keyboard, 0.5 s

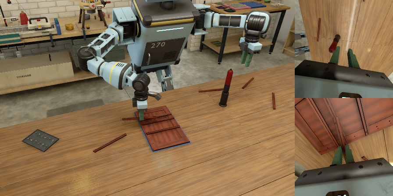R -23 789 968, 0 100 0, 12 0 -99, 11. L 513 552 1126, 0 100 0, 29 0 -96, 25. Base. Camera 1604, 1 57 82, 100 -1 0

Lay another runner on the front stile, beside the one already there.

R> d93 f7 s15 q10 x11
